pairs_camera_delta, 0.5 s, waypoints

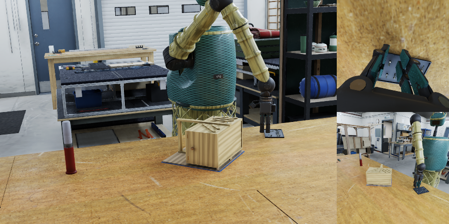R 504 86 2136, 3 97 23, 24 -23 94, 27. Base. Camera 626, -5 -97 -22

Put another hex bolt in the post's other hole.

position x=-1 y=+6 z=+1 grip=-17 | base forward=+0 left=+0 turn_left=+0.0
